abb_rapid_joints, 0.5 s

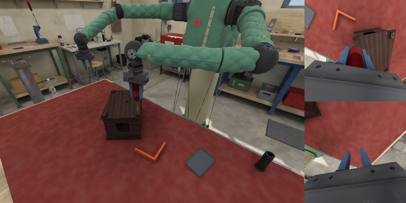R joints 93 65 -111 86 -88 72 -24, 800 -586 1042, 0 0 -100, 70 -71 0, 30. L joints 74 24 -79 85 73 -92 79, 865 15 1074, 3 1 -100, 34 -94 0, 37. Torso joints 862. Base. Camera 1266 454 1434, -63 -53 -56, -65 76 1
T_ROB_R: MoveAbsJ [93.0,64.8,-110.8,86.4,-87.8,71.7,-23.8], vmax, fine, tool0;
T_ROB_R: g_MoveTo 30.1;
T_ROB_L: MoveAbsJ [73.6,24.0,-78.8,85.0,72.6,-92.1,79.1], vmax, fine, tool0;
T_ROB_L: g_MoveTo 36.7;
Set_torso [861.5];
Set_base [0.0,0.0,0.0];

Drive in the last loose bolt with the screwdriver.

T_ROB_R: MoveAbsJ [93.0,64.8,-110.8,86.4,-87.7,71.7,-23.9], vmax, fine, tool0;
T_ROB_L: MoveAbsJ [73.5,23.9,-79.0,85.0,72.3,-91.9,79.1], vmax, fine, tool0;
T_ROB_L: g_MoveTo 0.0;
